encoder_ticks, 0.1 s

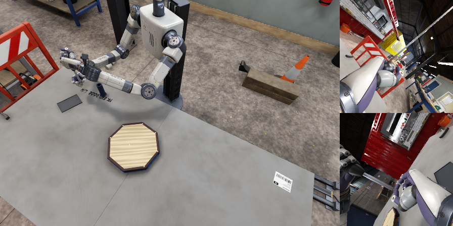R joints 27 9 -20 80 106 -29 15, 664 -4 191, 8 97 22, 100 -8 1, 0, tips 18 39 106, 20 51 108, 6 45 63, -10 43 56, -22 42 51. L joints 57 16 -38 81 103 -34 38, 644 -73 389, -23 -97 6, -97 22 -14, 0, tips 36 -63 103, 20 -36 71, 5 -34 71, -9 -30 66, -21 -28 65. Torso joints 631. Base. Camera 703 923 1048, -36 -40 -84, -79 61 5
2360,2152,1825,2953,3250,1714,2217,0,18,39,106,20,51,108,6,45,63,-10,43,56,-22,42,51,2701,2230,1610,2973,3218,1666,2485,0,36,-63,103,20,-36,71,5,-34,71,-9,-30,66,-21,-28,65,631,0,0,2048

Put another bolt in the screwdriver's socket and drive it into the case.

2356,2157,1825,2960,3250,1714,2220,0,19,44,104,20,47,106,6,45,63,-10,43,56,-22,42,52,2703,2233,1607,2977,3215,1668,2492,0,34,-66,101,21,-44,55,5,-45,56,-11,-41,56,-22,-41,46,632,0,0,2048
